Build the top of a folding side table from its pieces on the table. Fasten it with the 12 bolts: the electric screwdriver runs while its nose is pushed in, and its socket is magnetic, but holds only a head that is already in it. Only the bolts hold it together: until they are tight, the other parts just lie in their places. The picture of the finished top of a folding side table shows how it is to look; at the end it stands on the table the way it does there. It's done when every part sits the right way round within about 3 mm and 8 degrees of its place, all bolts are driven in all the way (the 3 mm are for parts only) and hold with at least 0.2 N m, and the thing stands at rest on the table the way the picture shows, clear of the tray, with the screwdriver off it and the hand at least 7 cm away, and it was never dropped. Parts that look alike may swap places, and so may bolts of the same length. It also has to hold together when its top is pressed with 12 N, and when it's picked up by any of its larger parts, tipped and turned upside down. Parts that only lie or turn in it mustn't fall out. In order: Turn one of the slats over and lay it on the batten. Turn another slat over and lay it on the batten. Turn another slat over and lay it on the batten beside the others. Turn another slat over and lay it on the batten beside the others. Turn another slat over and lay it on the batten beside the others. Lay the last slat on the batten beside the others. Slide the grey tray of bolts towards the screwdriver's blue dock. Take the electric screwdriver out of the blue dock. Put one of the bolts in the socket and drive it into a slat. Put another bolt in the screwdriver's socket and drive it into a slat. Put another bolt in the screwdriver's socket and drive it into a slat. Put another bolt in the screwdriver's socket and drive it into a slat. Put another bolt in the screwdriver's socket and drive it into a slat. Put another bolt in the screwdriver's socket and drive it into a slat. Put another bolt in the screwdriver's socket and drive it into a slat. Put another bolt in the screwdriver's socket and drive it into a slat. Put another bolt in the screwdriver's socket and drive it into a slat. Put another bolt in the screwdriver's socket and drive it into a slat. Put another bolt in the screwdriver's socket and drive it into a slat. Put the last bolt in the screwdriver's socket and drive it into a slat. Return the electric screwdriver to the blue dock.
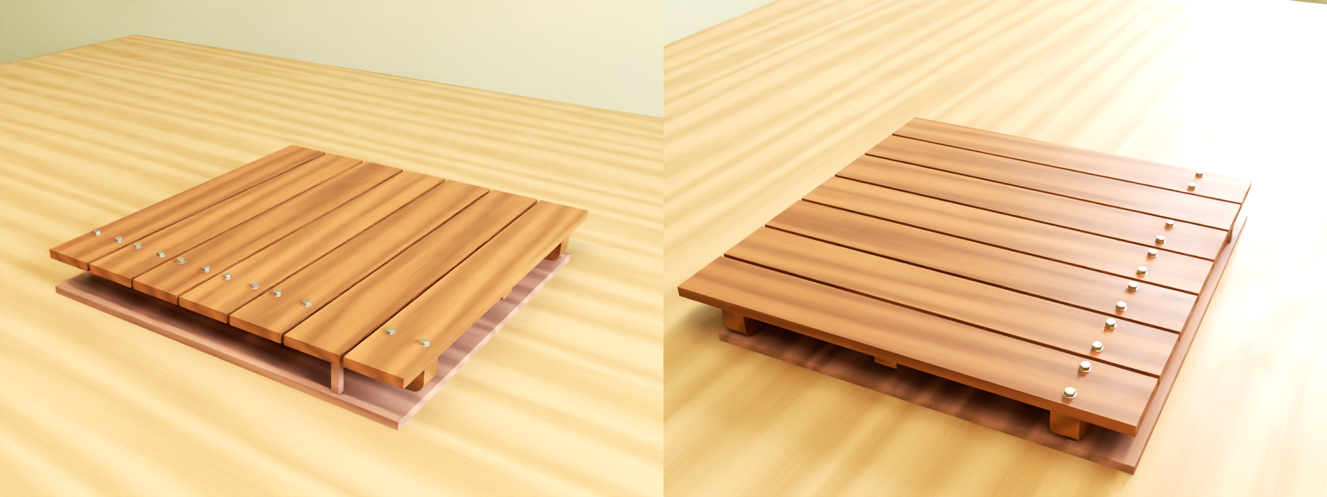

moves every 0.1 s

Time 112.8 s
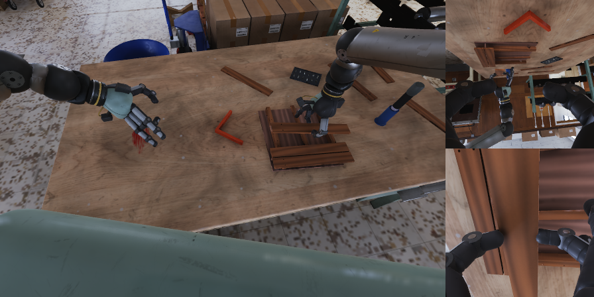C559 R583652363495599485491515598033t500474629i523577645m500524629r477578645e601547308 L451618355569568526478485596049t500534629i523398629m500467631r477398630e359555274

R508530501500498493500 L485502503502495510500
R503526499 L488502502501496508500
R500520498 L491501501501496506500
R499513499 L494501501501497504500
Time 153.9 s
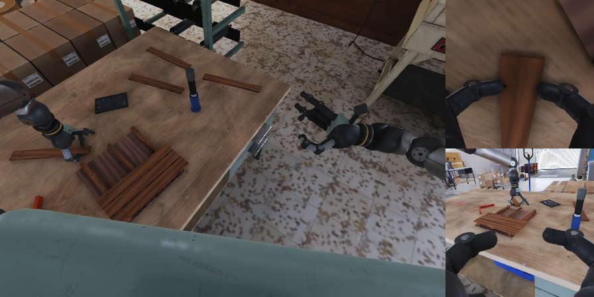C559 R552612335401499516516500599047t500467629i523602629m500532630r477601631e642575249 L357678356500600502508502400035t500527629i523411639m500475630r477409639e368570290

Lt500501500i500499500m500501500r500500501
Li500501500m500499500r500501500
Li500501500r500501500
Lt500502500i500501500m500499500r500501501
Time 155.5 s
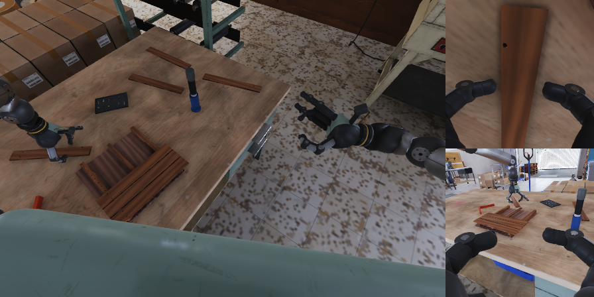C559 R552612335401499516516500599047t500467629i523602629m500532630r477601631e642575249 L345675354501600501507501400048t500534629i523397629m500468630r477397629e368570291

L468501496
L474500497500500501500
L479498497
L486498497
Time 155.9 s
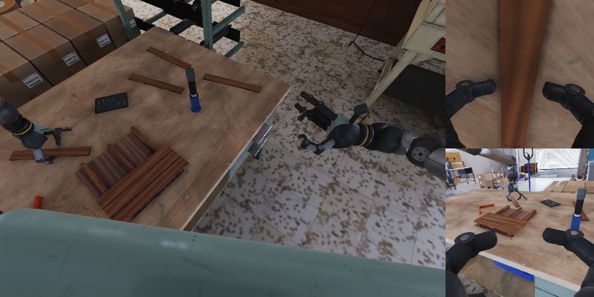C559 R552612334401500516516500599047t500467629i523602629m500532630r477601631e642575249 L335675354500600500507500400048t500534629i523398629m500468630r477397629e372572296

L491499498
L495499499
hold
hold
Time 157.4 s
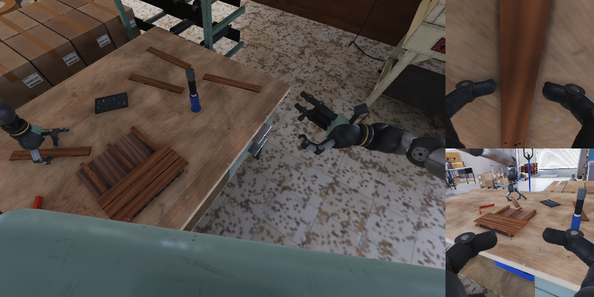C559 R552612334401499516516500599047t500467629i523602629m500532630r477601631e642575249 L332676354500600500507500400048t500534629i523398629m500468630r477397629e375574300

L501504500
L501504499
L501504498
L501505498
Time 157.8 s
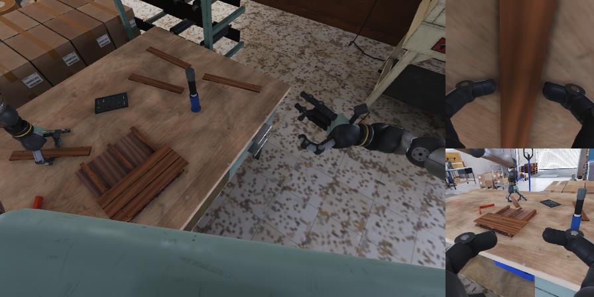C559 R552612334401499516516500599047t500467629i523602629m500532630r477601631e642575249 L332679354500600500507500400048t500534629i523398629m500468630r477397629e377576301

L501505499
L501504499
L501498499m500500501
hold
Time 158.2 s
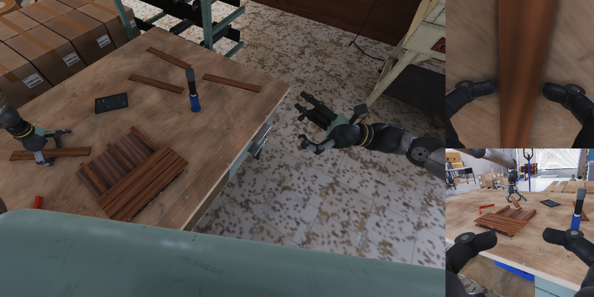C559 R552612335401499516516500599047t500467629i523602629m500532630r477601631e642575249 L332679354500600500507500400048t500534629i523398629m500468630r477397629e378577302

hold
hold
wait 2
Lt500498500m500502500
L501500499t500495500m500506500
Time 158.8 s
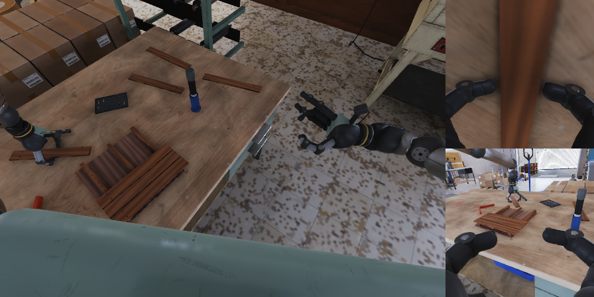C559 R552612334401499516516500599047t500467629i523602629m500532630r477601631e642575249 L332679354500600500507501400048t500534629i523398629m500468631r477397629e377577302

Lt500492500m500509500
Lt500490500m500511500
Lt500491500m500507500
Lt500494498i500503503m500509496r500503502
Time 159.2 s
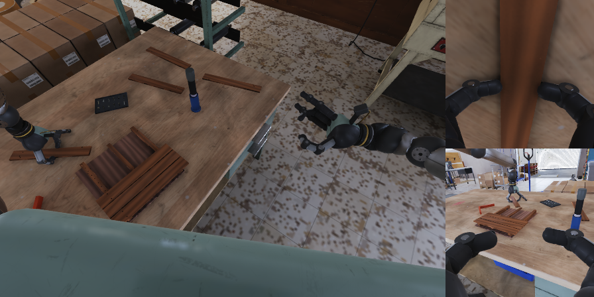C559 R552612334401499516516500599047t500467629i523602629m500532630r477601631e642575249 L332679354500600500507500400037t500528629i523398629m500474631r477397629e378577303

Lt500489494i500505504m500518490r500506505
L501501499t500485492i500506505m500525486r500506505
Li500506505m500524487r500506505
Lt500484493i500506505m500524488r500506505
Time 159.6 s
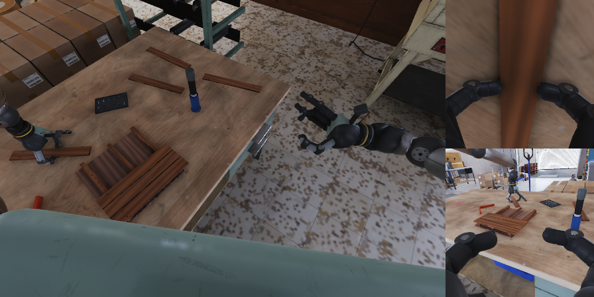C559 R552612335401499516516500599047t500467629i523602629m500532630r477601631e642575249 L332679354500600501507501400035t500527629i523401632m500475630r477402633e378577303

Lt500484492i500506505r500506505
Li500506505r500506505
Li500506505r500506505
Li500506505r500507505
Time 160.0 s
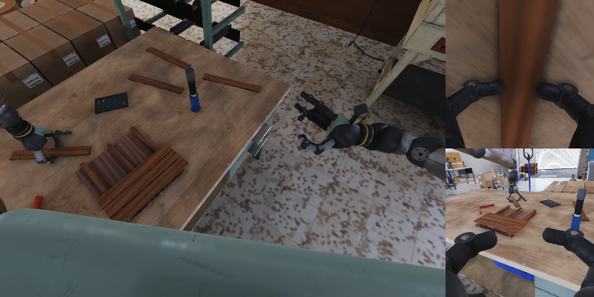C559 R552612335401499516516500599047t500467629i523602629m500532630r477601631e642575249 L332679354500600501507501400035t500527629i523403634m500475630r477403634e377577302

Li500508505r500507505
L502499496r500507505
L502497495
R499498499 L502492495r500506504
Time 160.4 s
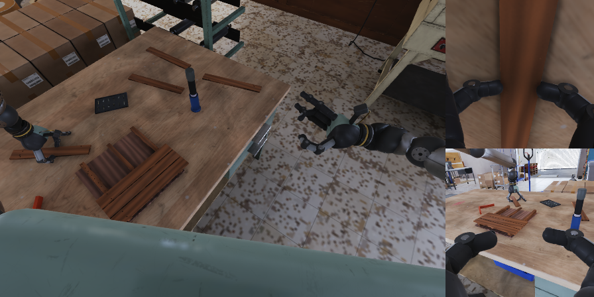C559 R552612335401499516516500599047t500467629i523602629m500532630r477601631e642575249 L332678355500600502507502400035t500527629i523409638m500475630r477408638e376576301

R499498499 L502485495r500504503
R498499499 L502475496r500503502
R498499499 L503465498
R498499499 L512462498499506497500r500500499
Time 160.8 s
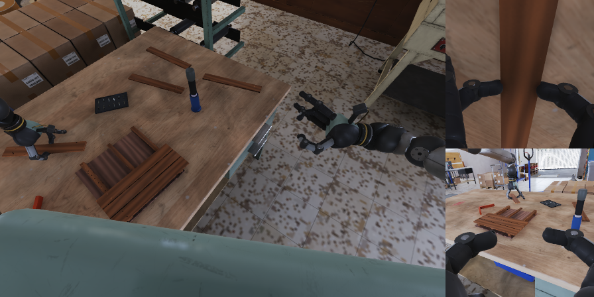C559 R551611335401499516516500599047t500467629i523602629m500532630r477601631e642575249 L333669354500600501507501400035t500527629i523416643m500475630r477412641e371569296

R497500499 L523466497499513494500r500500499
R496500500 L534475497499519491500r500501501
R496500500 L541482497500522489500r500506503
R495499500 L544487496501524488500r500506503
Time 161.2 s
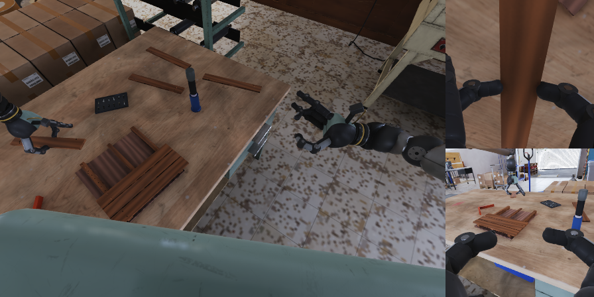C559 R549612335401499516516500599047t500467629i523602629m500532630r477601631e642576250 L346658353511599498481501402035t500527629i523416643m500475630r477412641e367564291

R494499499 L544487495502524488500r500499499
R494499499 L544488496503524488500e497492496
R493500500e498503505 L544488496504524487500
R493499500 L544487497505524487500
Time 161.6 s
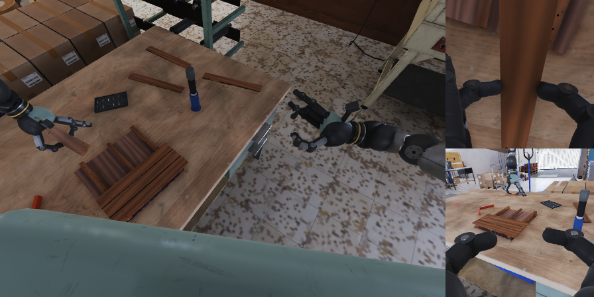C559 R546611335401499516516500599047t500467629i523602629m500532630r477601631e641577251 L365652351528596495448511415034t500527629i523416643m500475630r477417644e365559288

R492499500 L544488497506523487500
R491501500 L543489495507522486500t500484491
R491499500 L542488495508522486500
R491499500 L543488496510522486500m500523489
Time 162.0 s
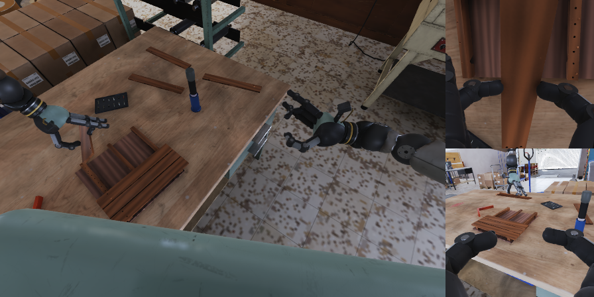C559 R542611336401499516516500599047t500467629i523602629m500532630r477601631e640578253 L384648350544589492427531440034t500527630i523416643m500475630r477416643e364559286

R491500501 L543488497511521487500
R491500501 L542488497511520487500
R490499500 L544488497512520486500
R491499500 L543488497513519486500
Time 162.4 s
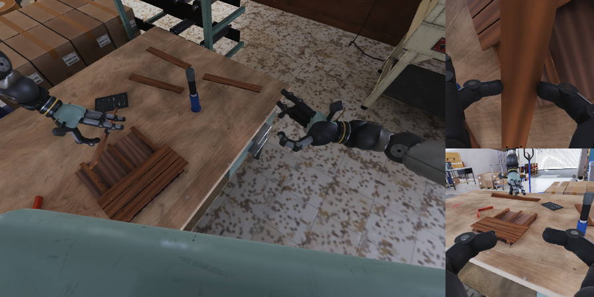C559 R538612337401499516516500599047t500467629i523602629m500532630r477601631e639580255 L401643349557582491421551467034t500527629i523416643m500475630r477416643e363560284

R491499500 L544488496514519486500
R492500500 L544489496515519486500
R492500500 L543489497515517486500
R492500500 L543488497516516485500
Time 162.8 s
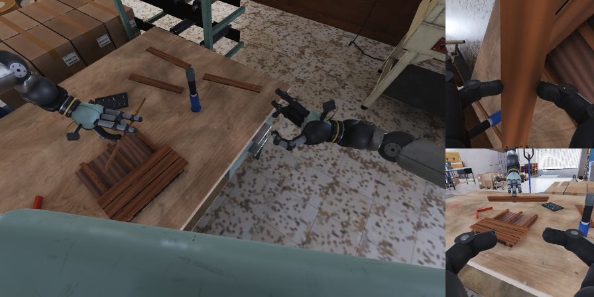C559 R534612337401499516516500599047t500467629i523602629m500532630r477601631e638581257 L420639348570571489429570502034t500527629i523416643m500475630r477416643e363561284

R493499500 L543488497517516485500
R494499500 L542489496517515485500
R494499500 L543488496518514485500
R493499500 L544488496519513485500e502503504
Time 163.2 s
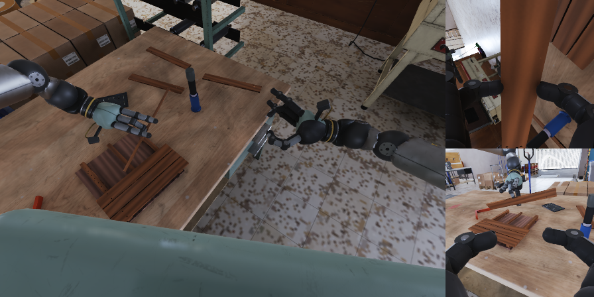C559 R530612338401499516516500599047t500467629i523602629m500532630r477601631e637582258 L442633346582555486454579540034t500527629i523416643m500475630r477416643e364563285

R494499500 L544489496519512485500
R495499499 L543489497520511485500
R495499499 L544489496520510485500
R495500500 L543489496520509485500t500483490
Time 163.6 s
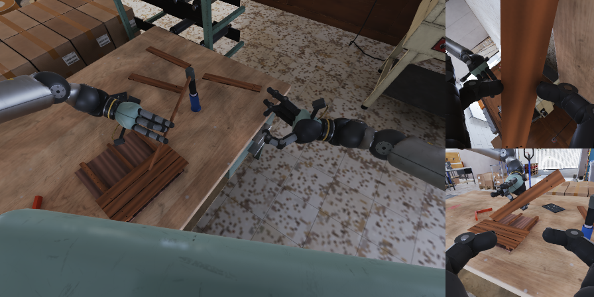C559 R528611338401499516516500599047t500467629i523602629m500532630r477601631e636583259 L461627345590540485480570568034t500527629i523416643m500475630r477416643e365565288

R495500500e497499506 L543489496521508484500
R496499500 L543489496522507484500
R496499499 L542490496522506485500
R497500499 L543490495522505485500
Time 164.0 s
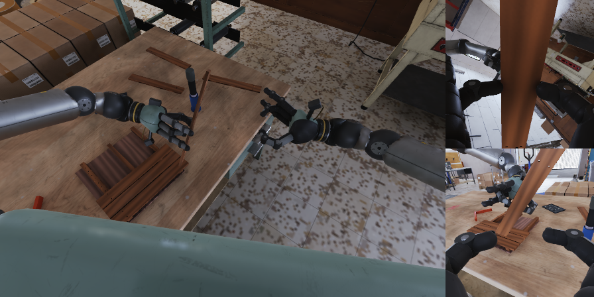C559 R526612338401499516516500599047t500467629i523602629m500532630r477601631e636584261 L480623343596523484504546589034t500527629i523416643m500475630r477416643e369572293

R497499500 L543489496522503485500
R497499500 L543489496521502485500
R498499499 L542490496521502485500
R498499499 L539492496517501488500
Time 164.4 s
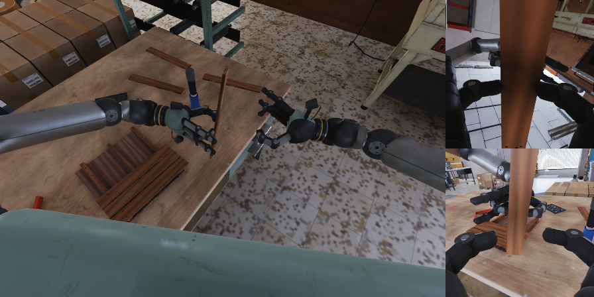C559 R524612339401499516516500599047t500467629i523602629m500532630r477601631e635584261 L499619342598506484516513598034t500527629i523416643m500475630r477416643e376580299

L536493496512500492500
R499499499 L530496496506499496500
R499499499 L523498495
R498499499 L516499495
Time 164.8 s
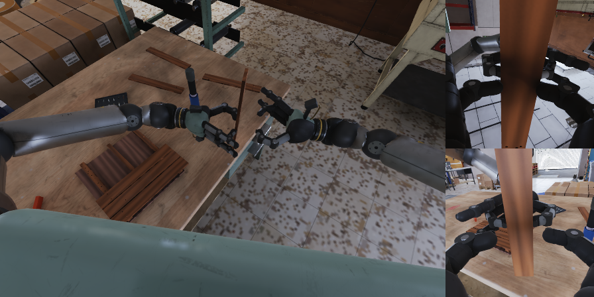C559 R524612339401499516516500599047t500467629i523602629m500532630r477601631e635584262 L511617340599500484516501599034t500527629i523416643m500475630r477416643e383586304

R498499499 L510500497500500500500
L505500498
hold
hold
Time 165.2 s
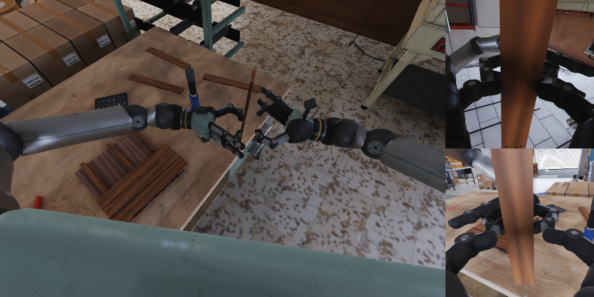C559 R523612339401499516516500599047t500467629i523602629m500532630r477601631e635584262 L515617340599500484516501599034t500527629i523416643m500475630r477416643e385587305

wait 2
B500500501
B497503510
L499499499501500500500 B491507526
R497499498 B485511542
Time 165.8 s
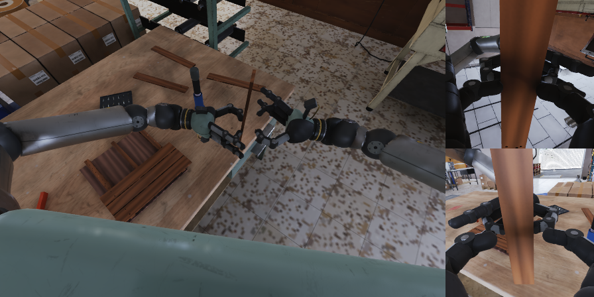C559 R523612339401499516516500599047t500467629i523602629m500532630r477601631e633584261 L514617339599500484516500599034t500527629i523416643m500475630r477416643e383587304

B481514554
B479516563
Lm500524489 B477517567
B477517567
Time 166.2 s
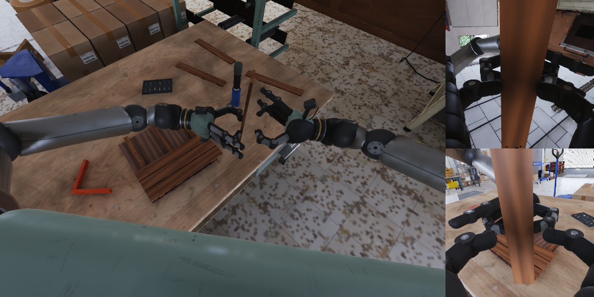C559 R523612339401499516516500599047t500467629i523602629m500532630r477601631e633584264 L515617339599500484516500599034t500527629i523416643m500475630r477416643e381587300

B480515559
B484512549
B488509535
B494505519
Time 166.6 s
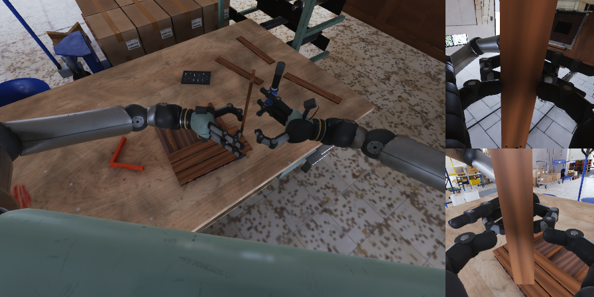C559 R524612339401500516516500599047t500467629i523602629m500532630r477601631e636584263 L515617340599500484516500599034t500527629i523416643m500475631r477416643e385587305

B497503511
B497506517
B493512533
B489518548
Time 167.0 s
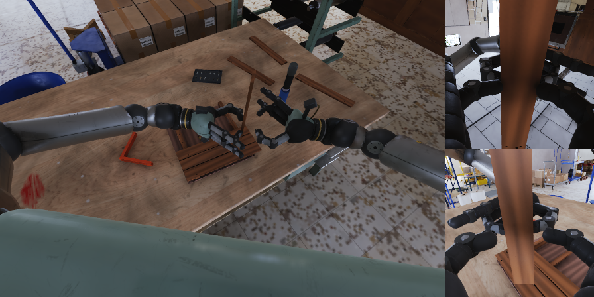C559 R523612339401499516516500599047t500467629i523602629m500532630r477601631e631584264 L514617340599500484516500599034t500527629i523416643m500475631r477416643e380587302

B486522560
B485524566
B485524567
B486523563
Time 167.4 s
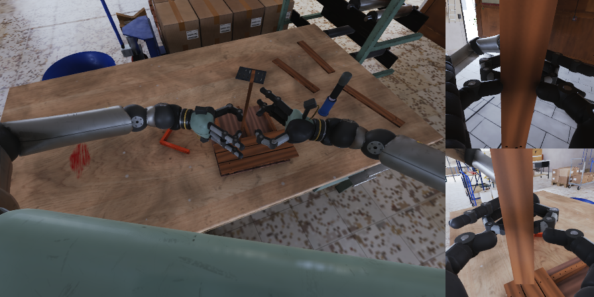C559 R523612339401500516516500599047t500467629i523602629m500532630r477601631e635584262 L515617339599500484516500599034t500526629i523416643m500475631r477416643e385587305

B488520555
B491515543
B494509527
Lt500484491 B498504511
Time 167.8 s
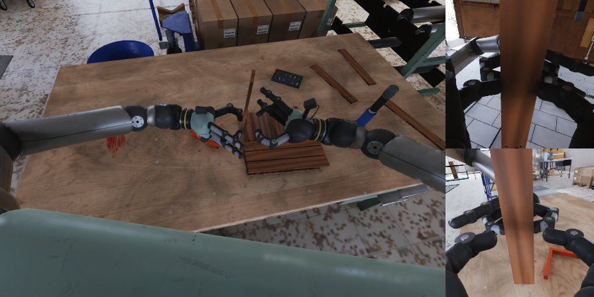C559 R524612339401500516516500599047t500467629i523602629m500532630r477601631e636584262 L515617340599500484516500599034t500526629i523416643m500475631r477416643e386587305

hold
hold
hold
hold
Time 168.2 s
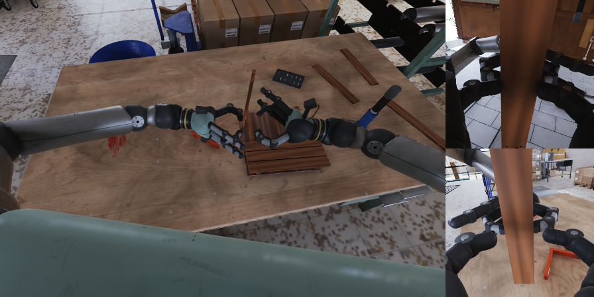C559 R523612339401499516516500599047t500467629i523602629m500532630r477601631e634584262 L515617340599500484516500599034t500527629i523416643m500475631r477416643e384587305

hold
hold
hold
hold
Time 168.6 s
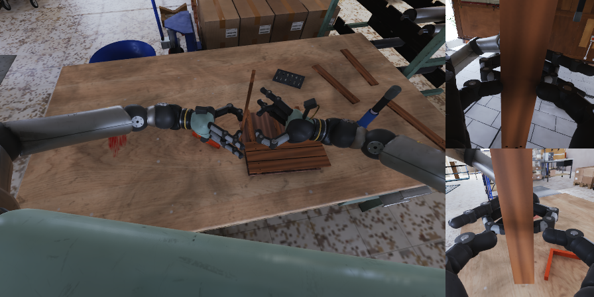C559 R523612339401499516516500599047t500467629i523602629m500532630r477601631e635584262 L515617340599500484516500599034t500527629i523416643m500475631r477416643e384587305

hold
hold
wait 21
R499499499
R496500499
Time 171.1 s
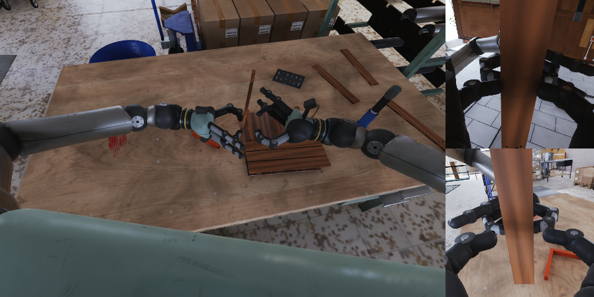C559 R523612339401499516516500599047t500467629i523602629m500532630r477601631e635584262 L515617340599500484516500599034t500527629i523416643m500475631r477415643e384587305

R493500500500500501500
R488500501501499502500
R484500501501499502500
R484500501
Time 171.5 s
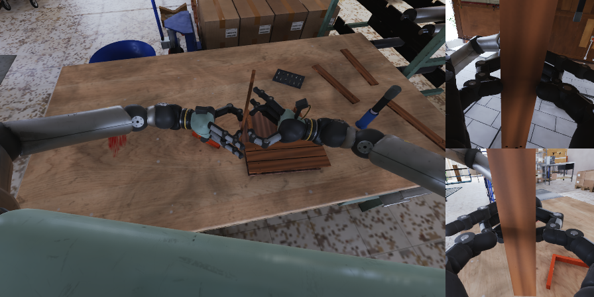C559 R518612340401497515515499599047t500467629i523602629m500532630r477601631e632587265 L515617340599500484516500599034t500527629i523416643m500475631r477415643e384587305

R487499501
R491499500
R495499499
hold
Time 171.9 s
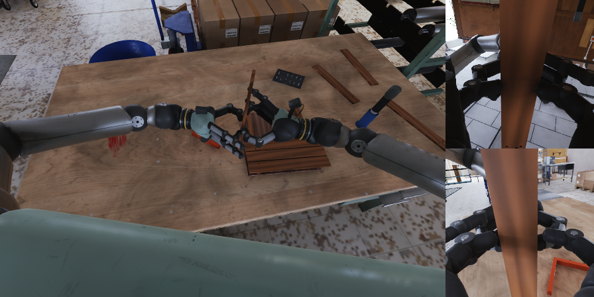C559 R514612340401497515515499599047t500467629i523602629m500532630r477601631e631589267 L515617340599500484516500599034t500527629i523416643m500475631r477415643e384587305

hold
Rt500501500m500498500r500502498
Rt500505500m500495500
Rt500508500m500491500
Rt500511500m500489500
Rt500504500m500499500r500502498
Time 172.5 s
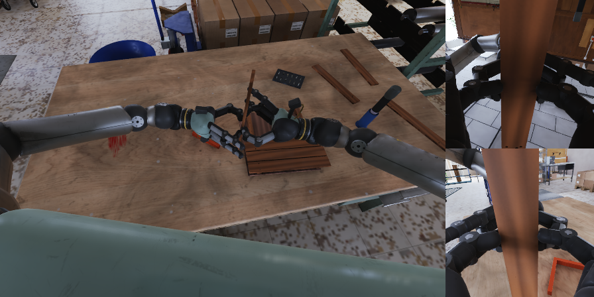C559 R514612340401497515515499599037t500471629i523602629m500526631r477600631e631589267 L515617340599500484516500599034t500527629i523416643m500475631r477415643e384587305

Rt500504498i500498502m500494497r500501499
Rt500510495i500495504m500484491r500498502
Rt500515492i500494505m500476486r500495504
Rt500514493i500494505m500477488r500493505
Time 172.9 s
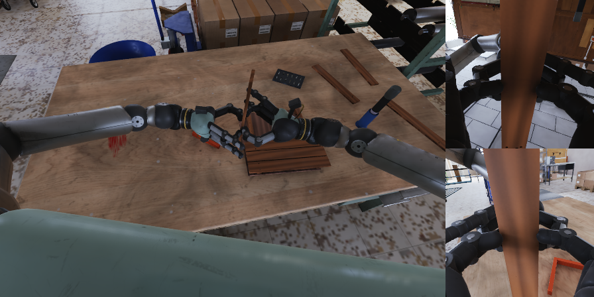C559 R514612340401497515515499599035t500473629i523599632m500525630r477599633e631589267 L515617340599500484516500599034t500527629i523416643m500475631r477415643e384587305

Rt500516493i500494505m500476488r500493505
Ri500493505r500493505
Ri500493505r500493504
Ri500493504r500493504 Lt500484490
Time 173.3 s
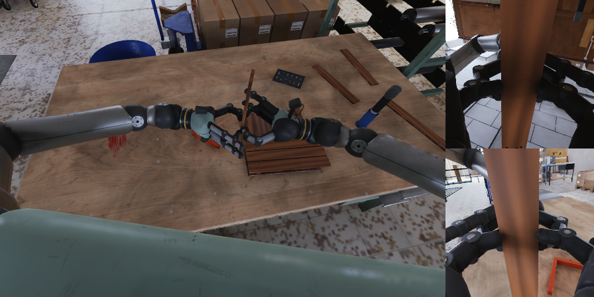C559 R514612340401497515515499599035t500473629i523591638m500525630r477589640e631589267 L515617340599500484516500599034t500527629i523416643m500475631r477415643e384587305

Ri500493504
Rt500517492i500493504r500494503
Ri500493504
Ri500494503r500495502
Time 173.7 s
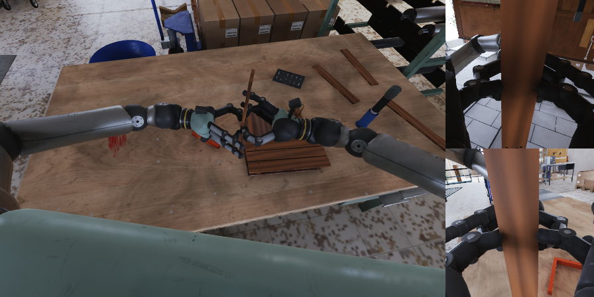C559 R514612340401497515515499599035t500473629i523583643m500525630r477582643e631589267 L515617340599500484516500599034t500527629i523416643m500475630r477415643e384587305

Rr500496502
Ri500497501
Ri500498501r500498501 Lt500485491i500497498m500521490r500495497
Lt500493497i500498499m500510497r500498499
Lt500501500i500499500m500501500r500501500
